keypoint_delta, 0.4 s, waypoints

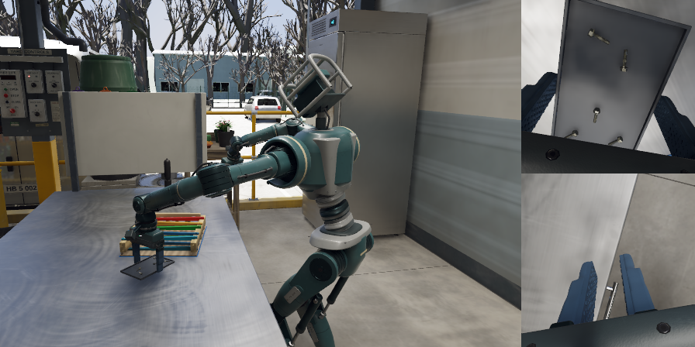R -163 470 1922, -23 93 30, 77 -1 64, 24. L -365 578 1157, -1 100 0, -85 -1 52, 96. Base. Camera 1387, 0 22 97, 100 -1 0

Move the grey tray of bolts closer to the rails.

R500500501500501500500501500 L508522504510500497490500503 B500500500
